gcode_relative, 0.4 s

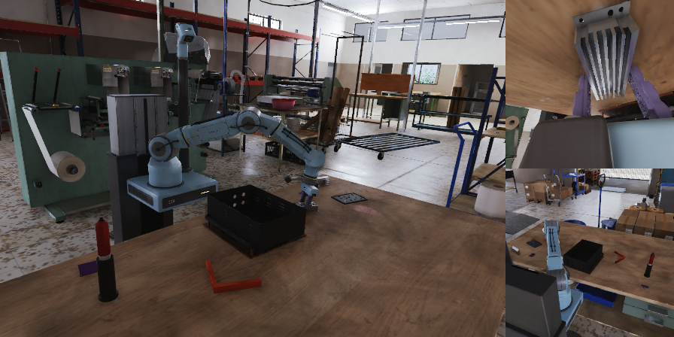R 571 371 31, -11 -18 -98, 85 -52 0, 46. Base. Camera 1325 -753 559, -66 70 -28, 72 70 4

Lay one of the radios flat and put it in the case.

G91 G1 X-0.2 Y-0.1 Z46.4 A0.0 B0.0 C0.0 S39.9
